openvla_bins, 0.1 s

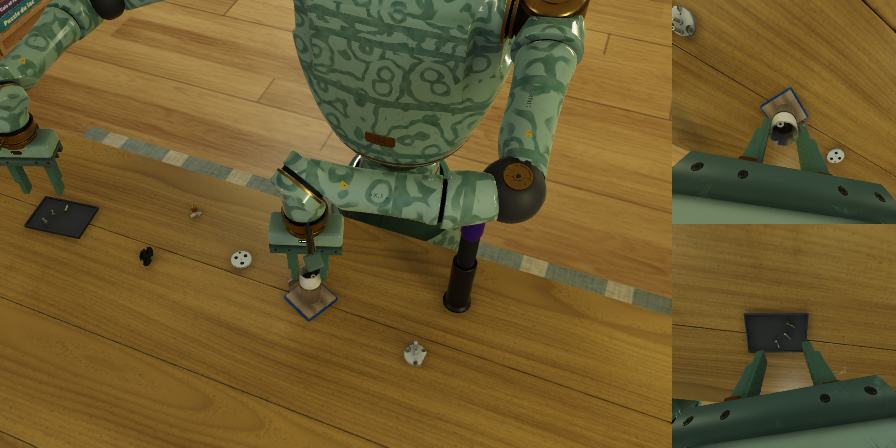R -533 -69 1257, 2 65 76, -100 -2 4, 50. L -43 77 1129, 2 65 76, -100 -3 5, 35. Base. Camera 989, -1 -65 -76

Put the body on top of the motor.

128 128 128 128 128 128 116 128 129 129 128 128 128 69 128 128 128
